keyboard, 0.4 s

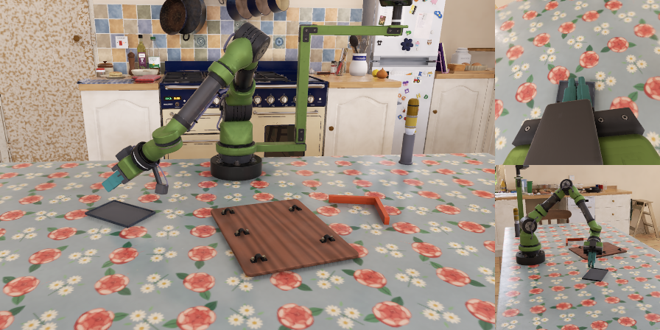R -345 363 960, -75 61 26, 30 -4 95, 6. Camera 433, 0 31 95, 100 -1 0

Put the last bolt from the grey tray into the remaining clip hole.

> d67 r1 s41 i13 q22 l9 x6
